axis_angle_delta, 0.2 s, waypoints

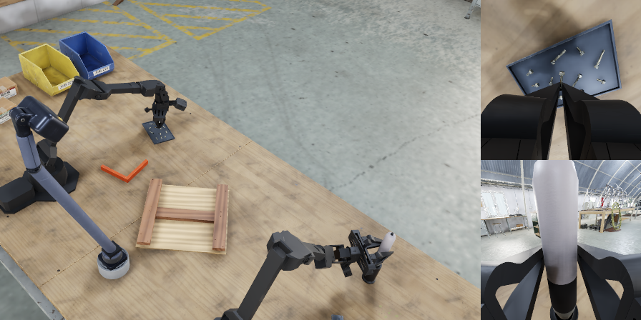R 591 -648 170, 79 -62 0, -62 -79 1, 32. L 560 410 39, -1 -1 -100, 70 72 -2, 2. Camera -453 -778 1339, 59 43 -69, 66 -74 10

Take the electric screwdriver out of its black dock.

right position: 0.0 0.0 1.5; rotation: 0.41 -0.91 -0.08 0.7; gripper: 2.2
left position: -0.8 -1.9 1.8; rotation: -0.85 0.16 0.51 4.1; gripper: 0.0
